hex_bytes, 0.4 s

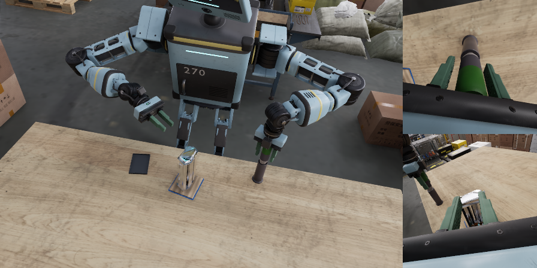R -71 745 852, 74 24 -63, -65 0 -76, 30. L 322 857 833, 0 100 0, 84 0 -54, 52. Base. Camera 1007, 5 67 74, 100 -8 0

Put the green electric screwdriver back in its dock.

800800800800800800BAB7FF8025CD80080080087C800800800
